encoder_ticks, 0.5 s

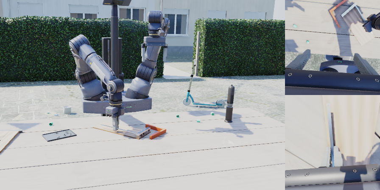R joints -6 53 12 88 -39 52 -4, 515 -81 28, 0 0 -100, -71 70 0, 6. L joints -28 15 -4 78 -17 96 24, 420 147 375, -1 0 -100, 0 -100 0, 110. Torso joints 455. Base. Camera 1880 -301 538, -94 25 -23, 25 97 2
1978,2655,2189,3046,1608,2641,2006,6,1725,2216,2007,2932,1851,3139,2325,110,455,0,0,2048

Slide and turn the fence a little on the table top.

1978,2660,2194,3042,1604,2645,1986,23,1725,2217,2007,2932,1851,3140,2325,110,455,0,0,2048
